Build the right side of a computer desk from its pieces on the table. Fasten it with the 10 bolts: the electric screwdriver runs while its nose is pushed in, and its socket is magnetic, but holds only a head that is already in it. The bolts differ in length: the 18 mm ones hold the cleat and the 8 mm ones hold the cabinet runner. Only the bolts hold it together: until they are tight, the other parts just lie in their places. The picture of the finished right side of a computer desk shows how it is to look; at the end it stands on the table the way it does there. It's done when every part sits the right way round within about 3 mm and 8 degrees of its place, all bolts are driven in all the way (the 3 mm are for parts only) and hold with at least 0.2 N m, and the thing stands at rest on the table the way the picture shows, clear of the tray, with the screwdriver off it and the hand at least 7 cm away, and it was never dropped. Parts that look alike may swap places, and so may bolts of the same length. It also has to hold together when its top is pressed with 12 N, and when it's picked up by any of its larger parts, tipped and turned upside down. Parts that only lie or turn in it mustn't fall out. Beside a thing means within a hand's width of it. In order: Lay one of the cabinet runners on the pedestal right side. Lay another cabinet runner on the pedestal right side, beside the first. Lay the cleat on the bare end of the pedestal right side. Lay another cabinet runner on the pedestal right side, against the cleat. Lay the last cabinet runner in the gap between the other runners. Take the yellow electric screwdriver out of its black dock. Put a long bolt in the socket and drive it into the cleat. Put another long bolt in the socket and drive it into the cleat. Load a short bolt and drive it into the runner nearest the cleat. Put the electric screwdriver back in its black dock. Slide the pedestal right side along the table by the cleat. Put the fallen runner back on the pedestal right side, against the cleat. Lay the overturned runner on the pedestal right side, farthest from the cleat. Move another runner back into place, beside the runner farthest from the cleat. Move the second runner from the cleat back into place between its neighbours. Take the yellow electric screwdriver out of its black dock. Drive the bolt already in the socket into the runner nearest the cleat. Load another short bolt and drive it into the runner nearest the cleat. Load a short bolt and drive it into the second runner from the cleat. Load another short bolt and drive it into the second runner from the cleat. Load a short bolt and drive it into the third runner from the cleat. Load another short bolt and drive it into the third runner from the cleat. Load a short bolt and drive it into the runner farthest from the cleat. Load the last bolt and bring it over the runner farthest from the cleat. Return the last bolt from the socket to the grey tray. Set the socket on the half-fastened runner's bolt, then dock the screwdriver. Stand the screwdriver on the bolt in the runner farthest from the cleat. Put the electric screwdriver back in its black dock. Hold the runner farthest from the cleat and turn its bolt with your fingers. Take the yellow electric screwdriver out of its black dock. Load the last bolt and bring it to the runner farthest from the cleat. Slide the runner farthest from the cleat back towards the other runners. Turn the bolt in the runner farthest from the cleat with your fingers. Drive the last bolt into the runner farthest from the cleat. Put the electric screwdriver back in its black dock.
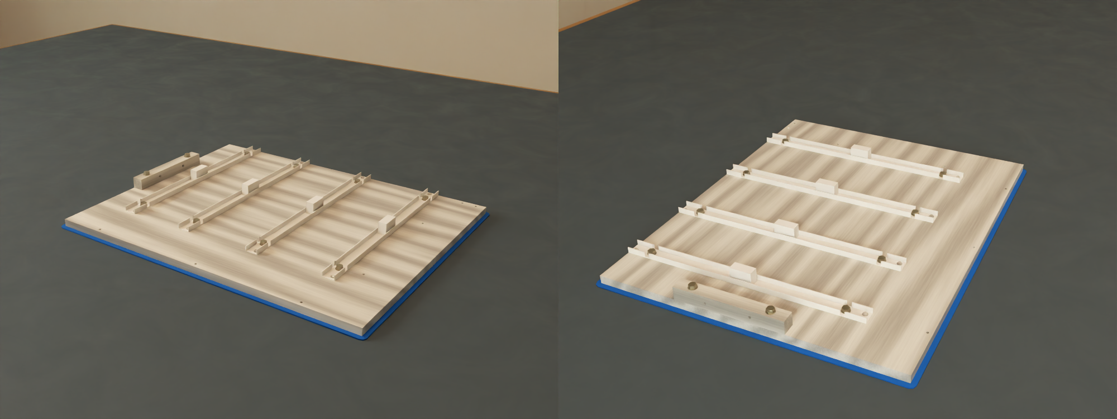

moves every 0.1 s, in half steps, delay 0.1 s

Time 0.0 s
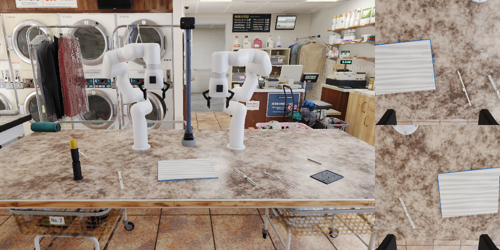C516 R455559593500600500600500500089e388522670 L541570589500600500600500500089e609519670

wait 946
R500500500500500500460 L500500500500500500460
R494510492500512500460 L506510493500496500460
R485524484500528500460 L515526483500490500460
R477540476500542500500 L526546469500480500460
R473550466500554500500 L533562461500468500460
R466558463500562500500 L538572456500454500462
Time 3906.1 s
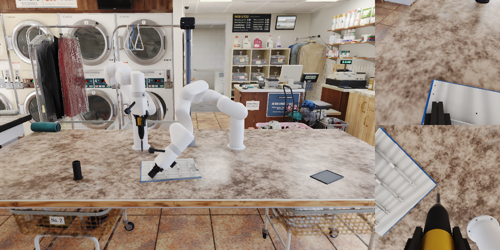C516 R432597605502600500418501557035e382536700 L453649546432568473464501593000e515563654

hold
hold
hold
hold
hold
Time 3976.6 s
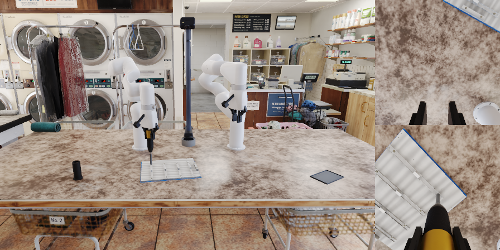C516 R447611587501600501418501557035e397519677 L566584579500600501443500582026e535535679

hold
hold
R500506502
R500508502
hold
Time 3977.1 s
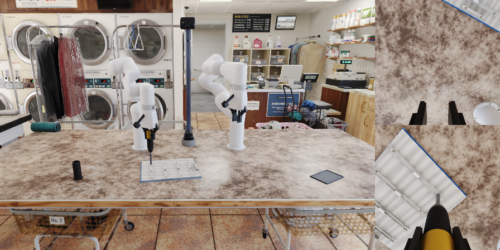C516 R447612587501600501418501557035e397519676 L566584579500600501443500582026e535535679

hold
R500508500
hold
hold
hold
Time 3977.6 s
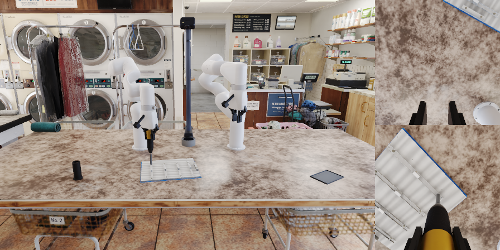C516 R447612587501600501418501557035e397519676 L566584579500600501443500582026e535535679

hold
R500508502
hold
hold
R500508500
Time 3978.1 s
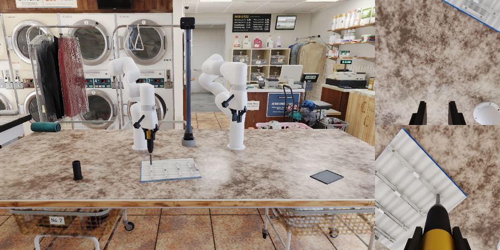C516 R447612587501600501418501557035e397519676 L566584579500600501443500582026e535535679

hold
R500508500
R500510502
hold
hold
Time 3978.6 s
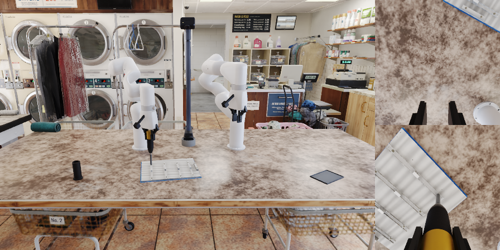C516 R447613587501600501418500557035e397519676 L566584579500600501443500582026e535535679

hold
hold
hold
hold
hold
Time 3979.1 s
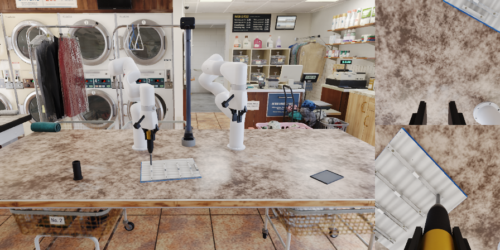C516 R447613587501600501418501557035e397519676 L566584579500600501442500582026e535535679

hold
hold
hold
hold
hold
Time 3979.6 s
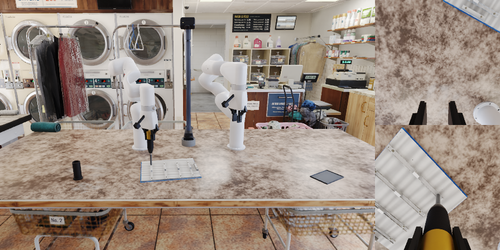C516 R447613587501600501418501557035e397519676 L566584579500600501443500582026e535535679

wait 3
R500502500
R500492500
R500480500
R500468500
R500458498
R500466498
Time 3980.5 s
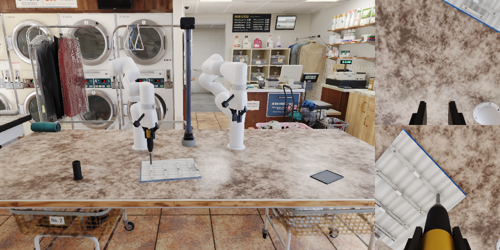C516 R447608587502600500418501557035e396520678 L566584579500600501443500582026e535535679

R500478500
hold
hold
hold
hold
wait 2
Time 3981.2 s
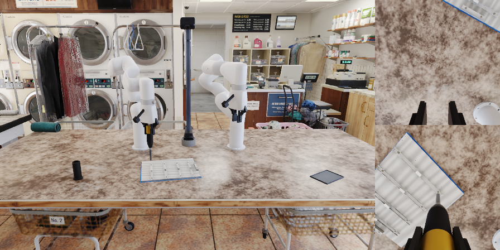C516 R447605587502600500418501557035e396520679 L566584579500600501443500582026e535535679

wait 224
R501494488500506500500
R505490470500514500500
R508488452500524500500
R509486438500530500500
R511486431500534500500
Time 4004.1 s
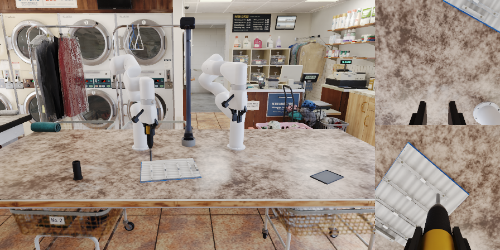C516 R448603580502600501427501568035e400518675 L566584579500600500442500582026e535535679

R511488431500534502500
R509492438498532501500
R509492447498526500500
R507496456498520500500
R505498464500518500500
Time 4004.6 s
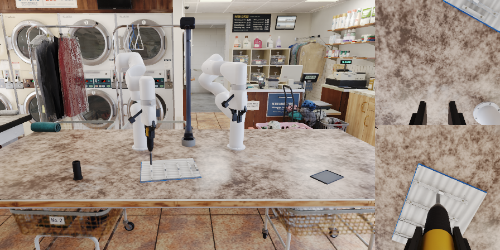C516 R451601562501600500450501587035e415515660 L566584579500600500442500582026e535536679

R504498458500522500500
R509498447500526500500
R510508443500528500500
R508518444498526500500
R505524464498518500500
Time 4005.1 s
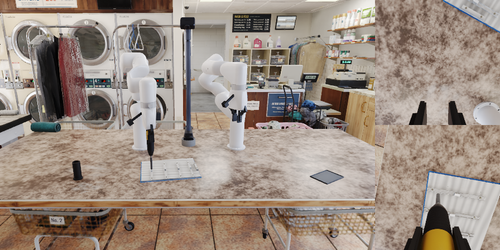C516 R453602549501600500470500595035e423516651 L566584579500600500443500582026e535535679

R503524486
R501518496
hold
hold
hold
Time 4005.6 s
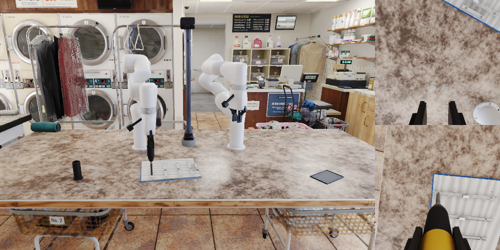C516 R453607546501600499475501597035e427517646 L566584579500600500442500582026e535535679

hold
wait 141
R500500500
R500504500
R500508500
R500508502
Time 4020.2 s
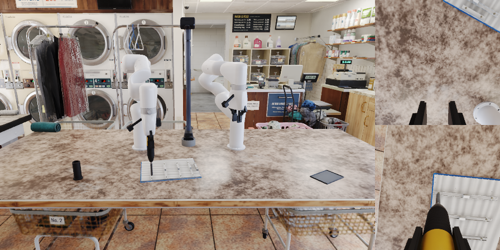C516 R453608546501600499475501597035e427517646 L566584579500600501443500582026e535535679

R500506502
R500506500
R500504498
R498502500
hold
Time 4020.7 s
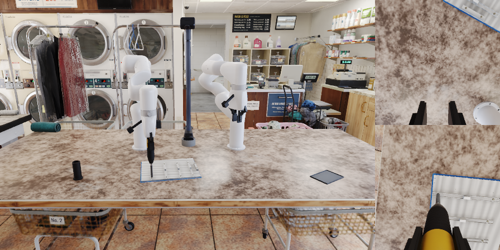C516 R453610546501600499475501597035e427517646 L566584579500600501443500582026e535535679

R500498500
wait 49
R500500502
hold
hold
hold
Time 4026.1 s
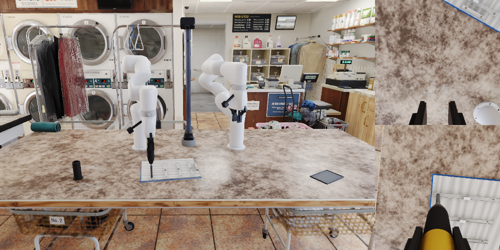C516 R453611547501600499475501597035e427517646 L566584579500600501443500582026e535535679

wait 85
R500500500
hold
R500500500
hold
hold
R500498500
hold
hold
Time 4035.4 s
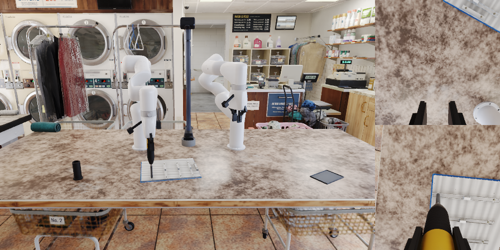C516 R453611546501600499475501597035e427517646 L566584579500600501443500582026e535535679

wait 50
R500500500
hold
R500500500
hold
hold
hold
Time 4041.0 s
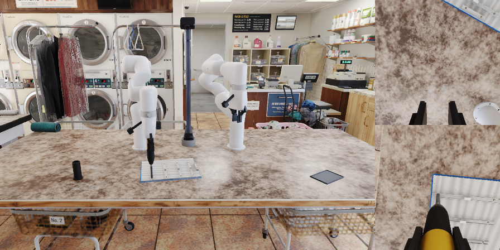C516 R453611546501600499475501597035e427517646 L566584579500600501443500582026e535535679

hold
hold
hold
hold
hold
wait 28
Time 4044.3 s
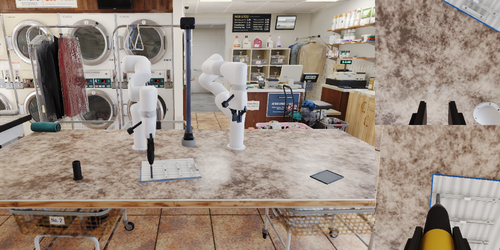C516 R453611546501600499475501597035e427517646 L566584579500600501443500582026e535535679

hold
hold
hold
hold
hold
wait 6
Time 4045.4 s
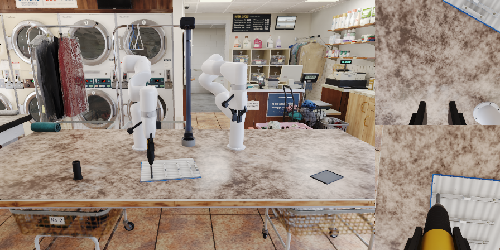C516 R453611546501600499475501597035e427517646 L566584579500600501443500582026e535535679

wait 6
R500500500
hold
hold
R500502500
hold
hold
hold
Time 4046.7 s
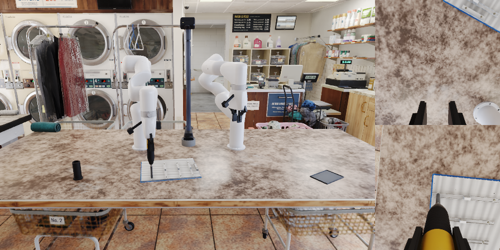C516 R453611546501600499475501597035e427518645 L566584579500600501443500582026e535535679

hold
hold
hold
hold
hold
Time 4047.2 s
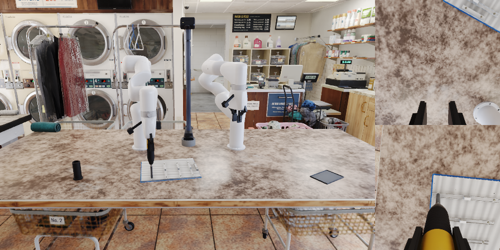C516 R453611546501600499475501597035e427518645 L566584579500600501443500582026e535535679

hold
hold
hold
hold
hold
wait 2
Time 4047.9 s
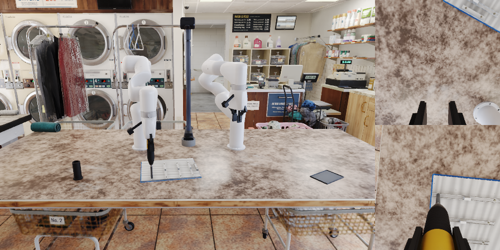C516 R453612546501600499475501597035e427518645 L566584579500600501443500582026e535535679

hold
hold
hold
hold
hold
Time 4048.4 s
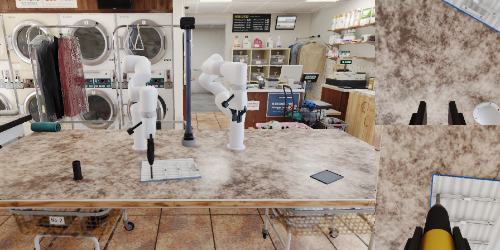C516 R453612546501600499475501597035e427518645 L566584579500600501443500582026e535535679

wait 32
R500500500
R500502500
hold
R500504500
R500506500
hold
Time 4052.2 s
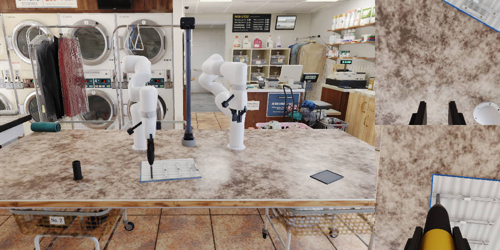C516 R453612546501600499475501597035e428518645 L566584579500600501443500582026e535535679

R500506500
hold
R500508500
hold
hold
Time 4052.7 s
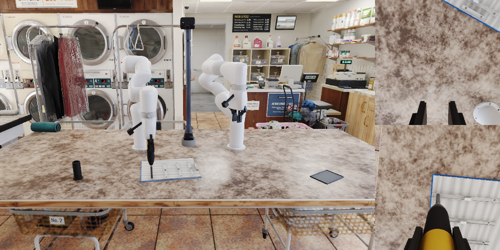C516 R453612546501600500475501597035e428518645 L566584579500600501443500582026e535535679

R500506500500502500500
hold
hold
R500508502
hold
hold
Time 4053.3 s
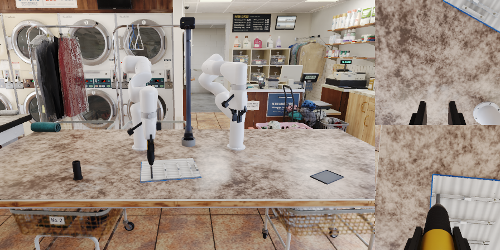C516 R453613546501600500476500597035e428518645 L566584579500600501443500582026e535535679

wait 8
R500504502
R500494502
R498484501
R498474500
R500462498
R500464498
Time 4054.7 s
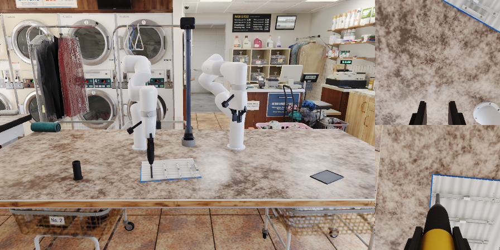C516 R453610547501600500475501597035e427517646 L566584579500600501443500582026e535535679

R500476502
hold
hold
hold
hold
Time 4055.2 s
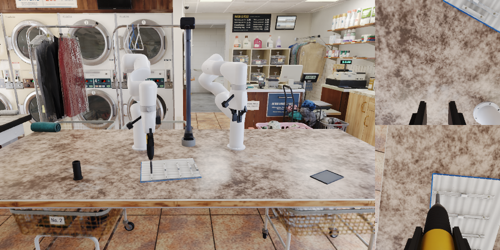C516 R453605546501600500476501597035e426517647 L566584579500600501443500582026e535535679

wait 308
R500492500
R500474500500498500500
R494456499498494500500
R475448500500484500500
R456454501500472500500
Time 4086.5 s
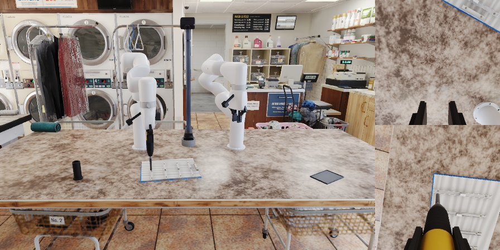C516 R452599546501600499472501596035e425517648 L566584579500600501443500582026e535535679

R446460503500466500500
R444464502500466500500
R446470503500464500500
R444470502500464500500
R444474502501464502500
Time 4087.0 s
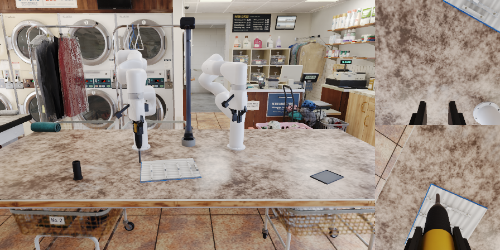C516 R438590547501600499443501582035e420516652 L566584579500600501442500582026e535535679

R444474502500464502500
R444476502500464500500
R442478502500466500500
R448480503500464500500
R444482502500464500500
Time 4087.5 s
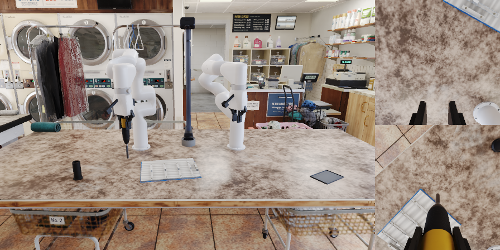C516 R422584548501600500418501558035e417515655 L566584579500600501443500582026e535535679

R442484502500464500500
R446486503500464502500
R444486502500464502500
R444488502500464500500
R443492504502464500500
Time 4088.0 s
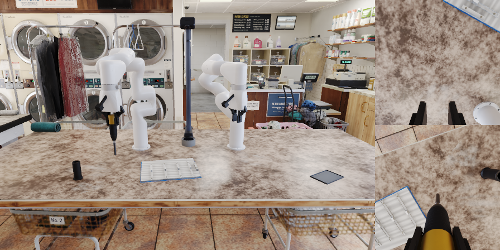C516 R407580549500600500403501526035e415515656 L566584579500600501443500582026e535535679

R444492502500464500500
R444492500500464500500
R446494503500468500500
R458498504500472500500
R465498501500476502500
